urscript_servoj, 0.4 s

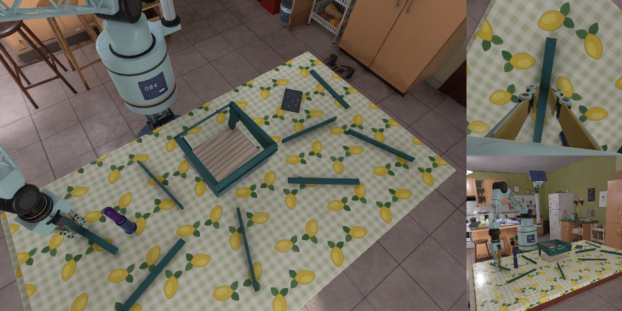R joints 48 56 108 0 15 -76, 529 -546 41, 1 0 -100, -47 88 -1, 25. Torso joints 231. Base. Camera 1074 -203 1050, -41 29 -87, 57 82 0
servoj([0.8312, 0.9861, 1.8824, 0.0030, 0.2643, -1.3226])
rq_move(219)
set_torso([0.231])
set_base([0.000, 0.000, 0.0000])

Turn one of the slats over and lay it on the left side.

servoj([0.8195, 0.8691, 1.9506, -0.0169, 0.3160, -1.0484])
rq_move(255)
